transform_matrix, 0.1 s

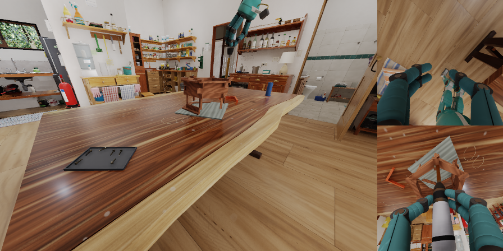R 504 -655 335, 47 -1 -88, 10 99 5, 20, tips 0 -20 145, 12 17 146, -12 19 146. L 419 524 291, 0 0 -100, 55 -83 0, 33, tips 0 26 146, 12 -24 147, -12 -24 146. Base. Head -44 25. Camera 168 -64 236, 65 -63 -42, -70 -72 0
right matrix: -0.877 0.105 0.469 0.504 0.115 0.993 -0.008 -0.655 -0.467 0.047 -0.883 0.335; gripper: 0.020; thumb: 0.000 -0.020 0.145; index: 0.012 0.017 0.146; middle: -0.012 0.019 0.146
left matrix: 0.833 0.553 -0.002 0.419 0.553 -0.833 -0.004 0.524 -0.004 0.002 -1.000 0.291; gripper: 0.033; thumb: 0.000 0.026 0.146; index: 0.012 -0.024 0.147; middle: -0.012 -0.024 0.146
base: 0.000 0.000 0.000
head: -0.769 0.435

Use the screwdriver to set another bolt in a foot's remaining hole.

right matrix: -0.860 0.101 0.500 0.503 0.168 0.982 0.090 -0.656 -0.482 0.161 -0.861 0.332; gripper: 0.005; thumb: 0.000 -0.010 0.142; index: 0.012 0.013 0.145; middle: -0.012 0.009 0.143
left matrix: 0.833 0.553 -0.001 0.419 0.553 -0.833 -0.004 0.524 -0.003 0.002 -1.000 0.292
